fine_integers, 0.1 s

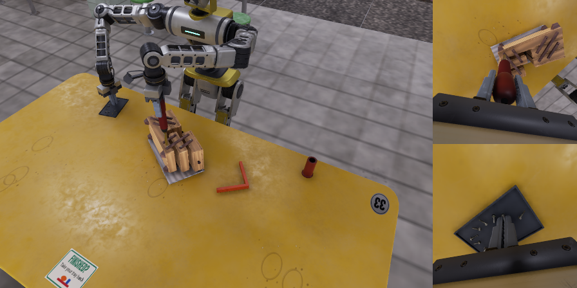R 315 -385 15, 0 0 -100, -98 19 0, 2. L 541 125 337, 1 -1 -100, -94 -34 0, 34. Base. Camera 1148 668 1008, -60 -32 -73, -47 88 0
31532,-38466,1499,-20004,24223,-6,176,54074,12533,33683,25725,-18002,118,3445,0,0,0

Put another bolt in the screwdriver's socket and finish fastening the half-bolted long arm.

31568,-38538,1402,-20001,24211,-21,35,54087,12475,33989,25713,-18021,236,35,-25,0,2
